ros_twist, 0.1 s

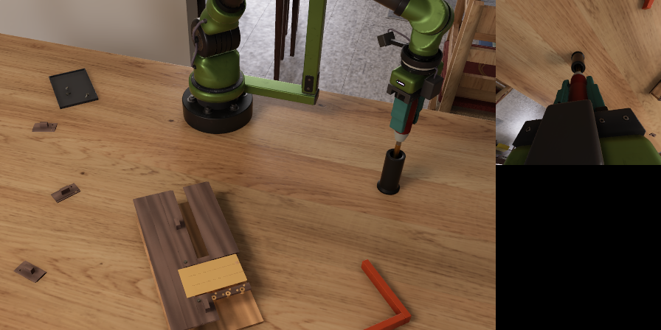R 136 431 180, 0 -1 -100, 86 -51 0, 31. Camera 1050 395 856, -70 -21 -68, -29 96 1

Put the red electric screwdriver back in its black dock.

twist: {linear: {x: 0.001, y: -0.001, z: -0.107}, angular: {x: 0.00, y: 0.00, z: 0.00}}
gripper: {position: 0.000}
